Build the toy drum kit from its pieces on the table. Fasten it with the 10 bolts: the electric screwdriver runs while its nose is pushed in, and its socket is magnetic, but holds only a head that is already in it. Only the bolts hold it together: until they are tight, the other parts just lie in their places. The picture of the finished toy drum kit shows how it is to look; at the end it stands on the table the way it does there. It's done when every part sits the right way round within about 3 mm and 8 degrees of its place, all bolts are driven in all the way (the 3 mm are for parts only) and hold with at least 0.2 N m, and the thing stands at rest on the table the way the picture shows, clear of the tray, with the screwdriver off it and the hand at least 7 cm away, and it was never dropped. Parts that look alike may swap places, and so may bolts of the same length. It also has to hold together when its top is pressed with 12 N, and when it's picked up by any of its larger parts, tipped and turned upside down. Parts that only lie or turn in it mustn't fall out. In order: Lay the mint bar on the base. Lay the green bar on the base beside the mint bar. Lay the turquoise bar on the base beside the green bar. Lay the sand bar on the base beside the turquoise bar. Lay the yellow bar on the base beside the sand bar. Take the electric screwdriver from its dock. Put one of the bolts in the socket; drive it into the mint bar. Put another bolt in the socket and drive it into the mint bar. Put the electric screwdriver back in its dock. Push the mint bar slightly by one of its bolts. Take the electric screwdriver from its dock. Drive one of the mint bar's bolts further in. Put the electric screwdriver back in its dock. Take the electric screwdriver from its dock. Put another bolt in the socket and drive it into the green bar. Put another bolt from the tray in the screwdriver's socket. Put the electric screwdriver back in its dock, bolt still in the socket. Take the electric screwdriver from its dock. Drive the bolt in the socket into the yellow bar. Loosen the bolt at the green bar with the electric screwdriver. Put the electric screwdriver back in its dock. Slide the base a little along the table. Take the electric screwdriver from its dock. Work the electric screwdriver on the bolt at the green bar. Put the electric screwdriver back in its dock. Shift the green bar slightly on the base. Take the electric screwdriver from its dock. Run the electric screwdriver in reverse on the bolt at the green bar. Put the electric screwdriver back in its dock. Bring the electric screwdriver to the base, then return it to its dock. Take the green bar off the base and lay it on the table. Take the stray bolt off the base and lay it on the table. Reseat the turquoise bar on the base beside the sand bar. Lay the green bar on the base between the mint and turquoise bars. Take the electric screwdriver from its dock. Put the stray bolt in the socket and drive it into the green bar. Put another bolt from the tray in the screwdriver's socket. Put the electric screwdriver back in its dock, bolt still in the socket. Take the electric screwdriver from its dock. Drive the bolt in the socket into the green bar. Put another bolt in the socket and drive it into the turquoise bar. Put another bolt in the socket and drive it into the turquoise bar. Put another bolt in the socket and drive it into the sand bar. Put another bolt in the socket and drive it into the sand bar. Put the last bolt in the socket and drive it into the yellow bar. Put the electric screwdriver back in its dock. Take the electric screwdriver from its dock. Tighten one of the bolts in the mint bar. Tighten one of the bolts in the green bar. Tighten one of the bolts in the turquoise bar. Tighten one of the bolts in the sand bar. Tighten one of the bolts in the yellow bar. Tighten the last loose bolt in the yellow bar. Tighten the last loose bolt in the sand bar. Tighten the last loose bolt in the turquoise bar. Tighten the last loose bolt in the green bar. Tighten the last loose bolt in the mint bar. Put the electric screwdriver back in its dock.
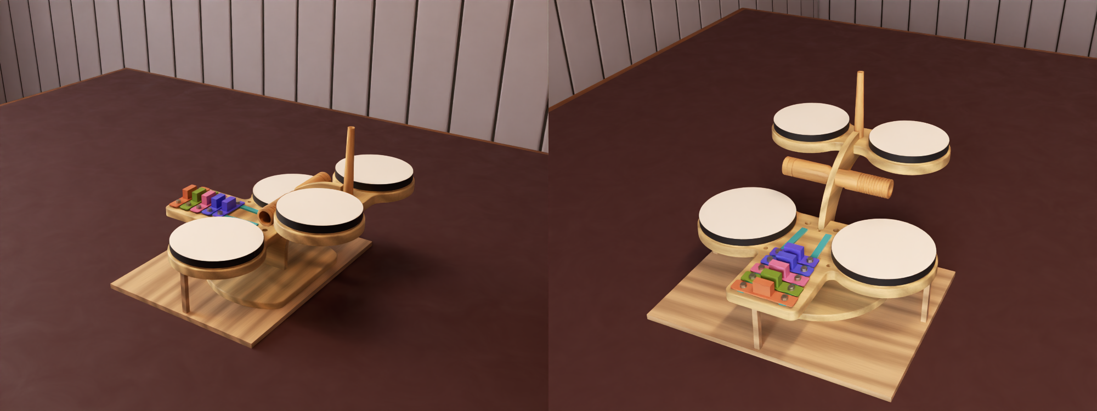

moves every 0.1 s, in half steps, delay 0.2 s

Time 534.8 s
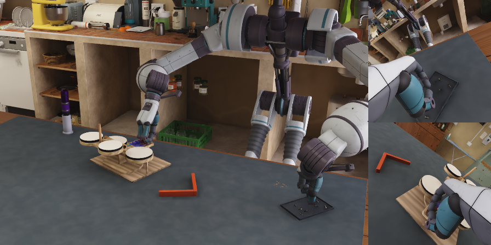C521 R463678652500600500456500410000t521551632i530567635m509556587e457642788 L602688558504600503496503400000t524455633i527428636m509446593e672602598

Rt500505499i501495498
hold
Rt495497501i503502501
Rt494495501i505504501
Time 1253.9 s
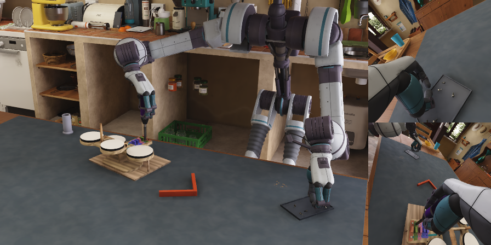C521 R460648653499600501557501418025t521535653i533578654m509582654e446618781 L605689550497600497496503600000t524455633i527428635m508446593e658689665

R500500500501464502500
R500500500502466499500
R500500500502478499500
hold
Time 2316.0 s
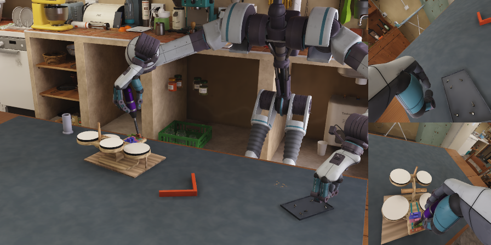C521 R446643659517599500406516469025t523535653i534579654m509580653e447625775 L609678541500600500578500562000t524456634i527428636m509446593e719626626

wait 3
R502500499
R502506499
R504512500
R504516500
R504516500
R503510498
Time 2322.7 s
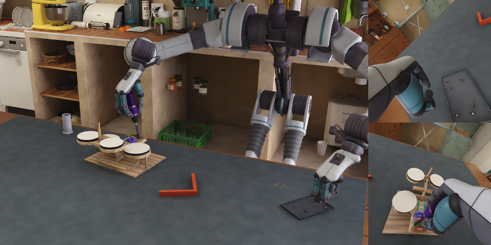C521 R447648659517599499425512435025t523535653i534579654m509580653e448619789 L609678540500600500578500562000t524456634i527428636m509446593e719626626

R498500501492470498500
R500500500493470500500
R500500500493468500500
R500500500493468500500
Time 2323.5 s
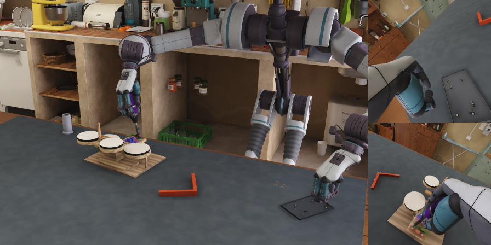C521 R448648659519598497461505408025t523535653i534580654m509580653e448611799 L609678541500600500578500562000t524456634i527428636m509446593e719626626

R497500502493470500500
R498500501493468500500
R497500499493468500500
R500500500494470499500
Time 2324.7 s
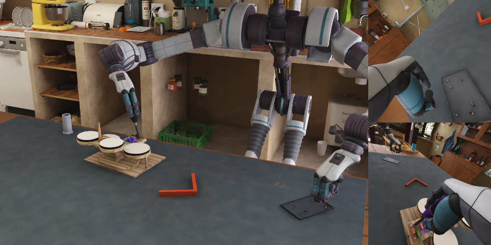C521 R447648660521598496527490404025t522535653i533579654m509580653e449621793 L609678541500600500578500563000t524456634i527428636m509446593e719626626

hold
hold
hold
hold
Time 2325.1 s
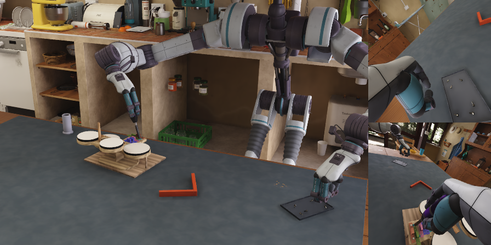C521 R447648660522597496533489406025t522535653i533579654m509580653e449622791 L609678541500600500578500562000t524456634i527428636m509446593e719626626

hold
Re520560478
hold
hold
Rt500524492
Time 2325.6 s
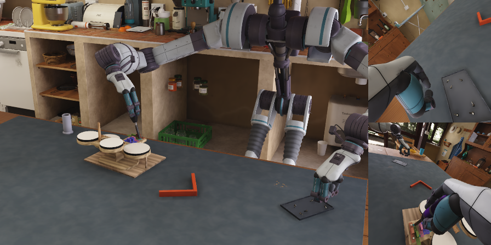C521 R447648660522597495533488406025t522535653i533579654m509580653e452630789 L609678541500600500578500563000t524456634i527428636m509446593e719626626

hold
R500500500
hold
hold
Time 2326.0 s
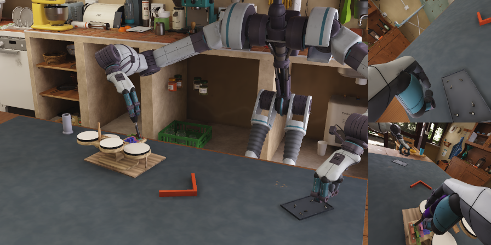C521 R447648660522597496533489406025t522535653i533579654m509581653e452630789 L609678541500600500578500563000t524456634i527428636m509446593e719626626

Rt501525492
Rm500487495
hold
hold
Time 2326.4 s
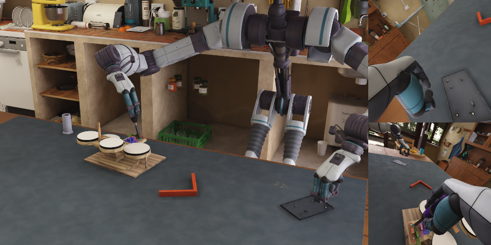C521 R447648660522597496533489406025t522535653i534579654m509581653e452630789 L609678541500600500578500563000t524456634i527428636m509446593e719626626

R500500500500498500500
R500498500498494501500
R500498500497488499500
R500498500497486499500
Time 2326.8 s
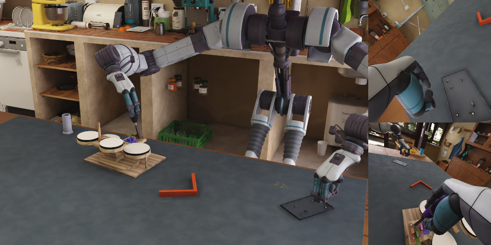C521 R447648660522597496534488407025t522535653i534579654m509581653e452630788 L609678541500600500578500563000t524456634i527428636m509446593e719626626

R500498500497486499500
R500498500497486502500
R500496500496486500500
R498496501497486499500t500524492
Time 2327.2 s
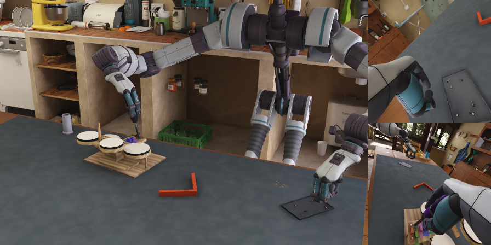C521 R447648660522597496545486412025t522535653i534579654m509581653e452632785 L609678541500600500578500563000t524456634i527428636m509446593e719626626

R498498501497486499500
R500496500498486501500
R500496500498486501500
R498496501497486499500t501524492
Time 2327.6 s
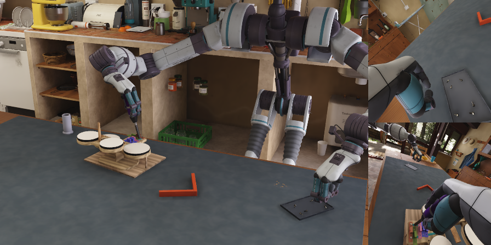C521 R447648660523597496552484416025t522535653i534579654m509581654e452633782 L609678540500600500578500562000t524456634i527428636m509446593e719626626

R498494501497488499500
R500494500497488499500
R500494500498486501500
R500494500498486501500
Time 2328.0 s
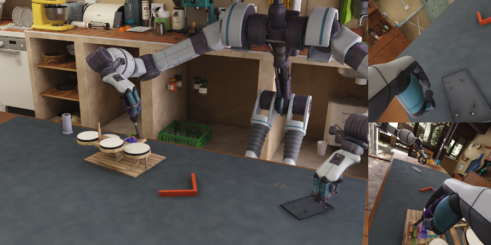C521 R446648660523597496560482422025t522535653i534579654m509581654e452634779 L609678540500600500578500563000t524456634i527428636m509446593e719626626

R500494500497486499500
R500494500497486499500
R500494500497486499500
R498492501498486501500t501525492
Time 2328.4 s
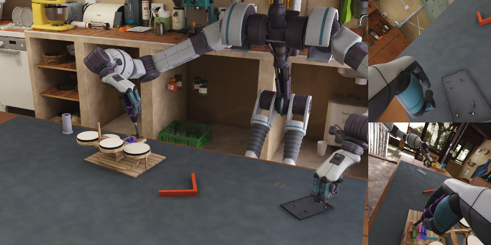C521 R446648660524597496567481429025t522535653i534579654m509581654e452634776 L609678540500600500578500563000t524456634i527428636m509446593e719626626

R498492501498486501500
R497492499496486500500
R497492499497488499500
R498494501500492500500
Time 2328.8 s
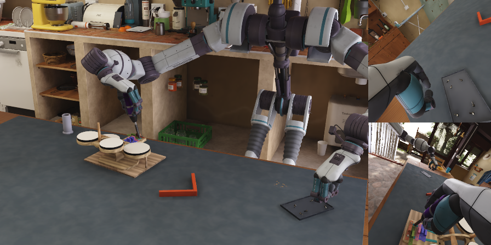C521 R446647660524597496574479436025t522535653i534579654m509581654e451635772 L609678540500600500578500563000t524456634i527428636m509446593e719626626

Rt501524493
hold
hold
R500494500m499488495
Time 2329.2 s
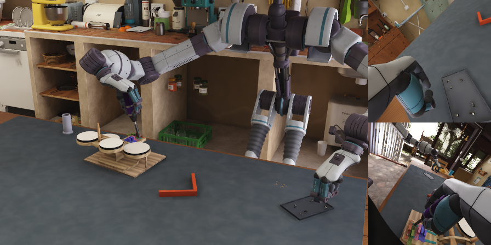C521 R446647660524597497576479439025t522535653i534579654m509581654e451635770 L609678540500600500578500562000t524456634i527428636m509446593e719626626

hold
Rt501523493
Rm500488495
hold
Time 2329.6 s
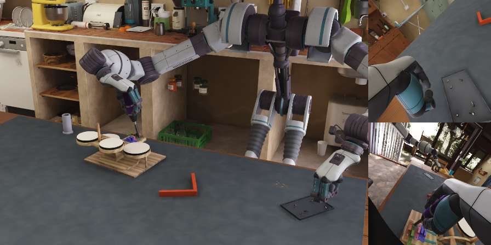C521 R446646660524597497576479439025t522535653i533579654m508581653e451634770 L609678540500600500578500562000t524456634i527428636m509446593e719626626

hold
R503502501
R503504501
R503504501
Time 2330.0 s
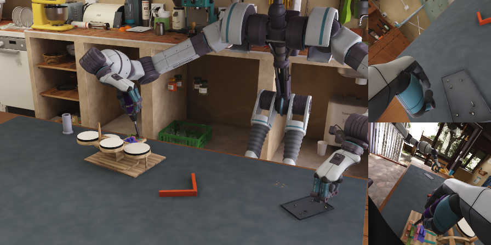C521 R446647660524597497576479439025t522535653i533579654m509581653e451635770 L609678541500600500578500563000t524456634i527428636m509446593e719626626

R502502499
R502502499
hold
hold
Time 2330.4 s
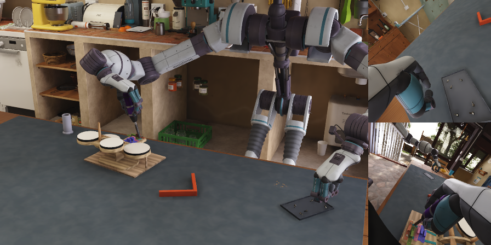C521 R446647660524597497576479439025t522535653i533579654m509581653e451635770 L609678541500600500578500562000t524456634i527428636m509446593e719626626

Rt501524493
hold
hold
hold
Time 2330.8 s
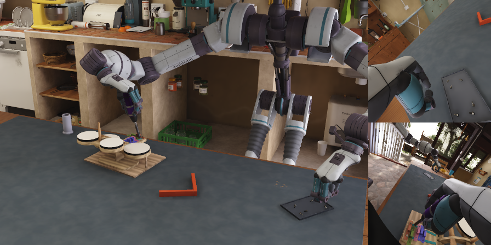C521 R446647660524597497577479439025t522535653i534579654m509581653e451635770 L609678541500600500578500562000t524456634i527428636m509446593e719626626

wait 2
R500500500
R500500500500504500500
R500498500500510500500
R501498502500504500500
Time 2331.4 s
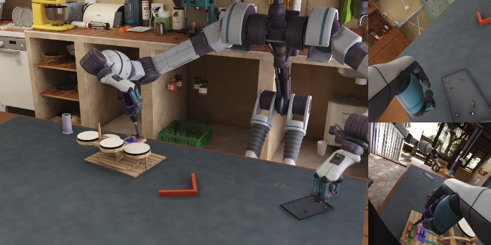C521 R446647660524597497576479438025t522535653i534579654m509581653e451635771 L609678541500600500578500563000t524456634i527428636m509446593e719626626

R499498503497492499500
R498498501499496498500
R499498498503510501500
R500496500501506502500
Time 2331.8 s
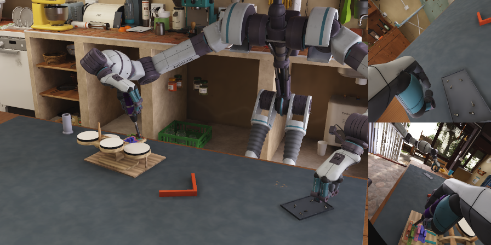C521 R446647660524597496576479438025t522535653i533579654m509581653e451635771 L609678541500600500578500563000t524456634i527428636m509446593e719626626

R499496503497492499500
R500496500497494499500
R502496499503508501500
R500494500503506501500
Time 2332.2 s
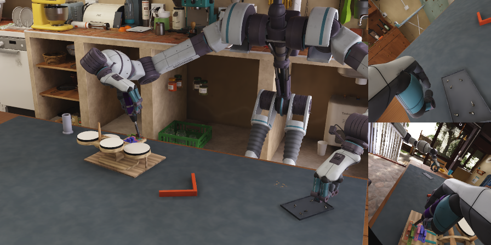C521 R446647660524597496576479438025t522535653i533579654m509581653e451635771 L609678541500600500578500563000t524456634i527428636m509446593e719626626

R499494503498494501500t502523493
R500496500497496499500
R501496497502508499500
R500496500
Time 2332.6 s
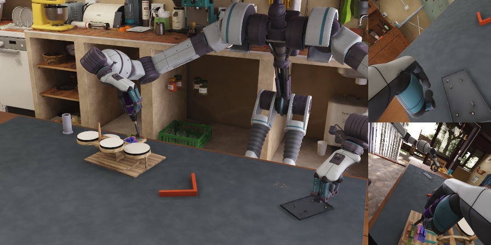C521 R446647660524597496575479438025t522535653i533579654m509581653e451635771 L609678541500600500578500563000t524456634i527428636m509446593e719626626

R499496503500500500500
R499496503498496501500
hold
hold
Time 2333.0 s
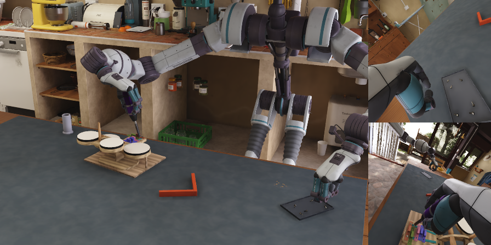C521 R446646660524597496574479436025t522535653i533579654m509581653e451635772 L609678541500600500578500563000t524456634i527428636m509446593e719626626

Rt501524492
hold
hold
hold
hold
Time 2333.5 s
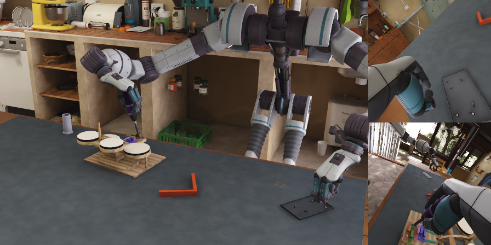C521 R446646660524597496574480436025t522535653i534579654m509581653e451634772 L609678541500600500578500562000t524456634i527428636m509446593e719626626

hold
Rt502524492
R500496500502506499500m500487495
R500494500503516501500
R500490500506530501500t501525492i498489497e496484540
R502486499510546501500
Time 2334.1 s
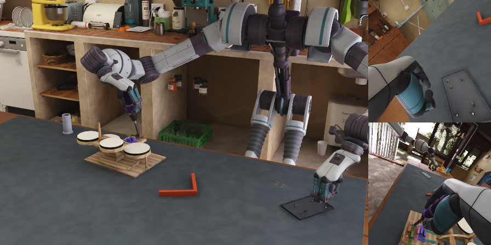C521 R446646660524597496571480432025t522535653i534579654m509581653e451634774 L609678540500600500578500563000t524456634i527428636m509446593e719626626

R503486501513556502500
R501486502513560502500
R501488502511562503500t501524493
R503490501511562503500i498490497
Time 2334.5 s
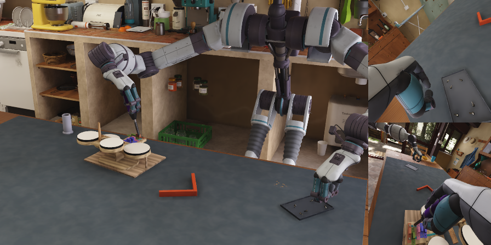C521 R446644660521598497541488410025t522535653i533579655m509581654e450629785 L609678541500600500578500562000t524456634i527428636m509446593e719626626

R504492500512560500500m499488495
R502492499512560500500
R499496498510558501500
R499498498511556503500t502523493
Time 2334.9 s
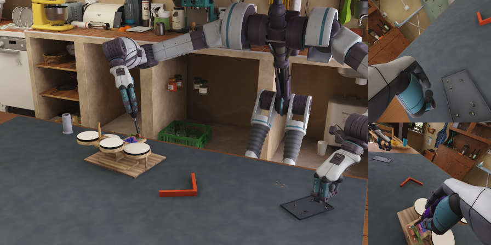C521 R446643660520598497499498400025t522535653i533579655m508581654e450620795 L609678541500600500578500562000t524456634i527428636m509446593e719626626

R502498499511556503500
R501494497513558502500
R502496496512560500500
R501498497513560502500
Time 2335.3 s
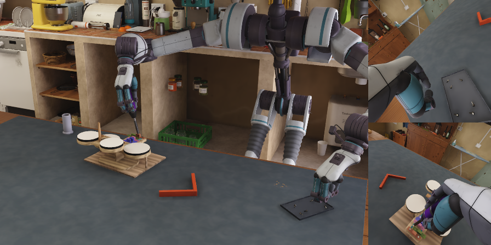C521 R446643659519598498459506409025t522535653i533579655m508581654e448615796 L609678541500600500578500562000t524456634i527428636m509446593e719626626

R501498497513560502500
R499496498514560503500
R501496497514558503500
R501496497514556500500t501523493
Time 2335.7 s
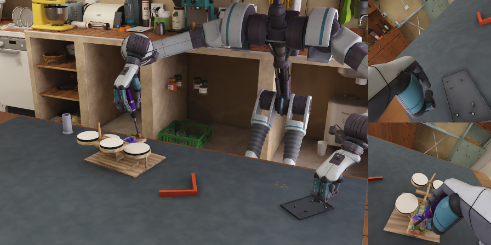C521 R446643659518598499421513440025t522535653i533580655m508581654e447620787 L609678541500600500578500563000t524456634i527428636m509446593e719626626

R501498497513546502500
R502498499510532501500e498512454
R502498499506518501500
hold
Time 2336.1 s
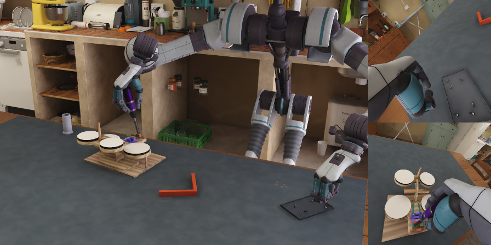C521 R446643658518598500408517465025t522535653i533580655m508581654e447625775 L609678540500600500578500563000t524456634i527428636m509446593e719626626

R501498502
hold
hold
hold
hold
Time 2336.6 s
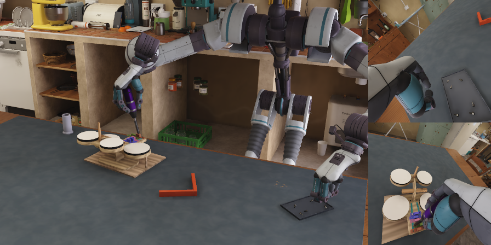C521 R446643658517598501407517468025t522535653i533580655m508581654e447625774 L609678541500600500578500563000t524456634i527428636m509446593e719626626

R500498500
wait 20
R500500500
R502504499
R502512499e498498501
R502516499
R502514499
